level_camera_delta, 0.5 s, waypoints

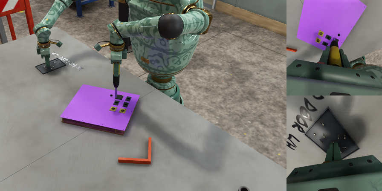R -514 957 1457, 0 100 -1, 25 -1 -97, 2. L -93 782 1147, -3 100 -2, -2 2 100, 30. Base. Camera 972, 3 63 78, 100 -4 0

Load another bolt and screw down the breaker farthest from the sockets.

R499501500501499500498 L498506497502500496490 B500500500
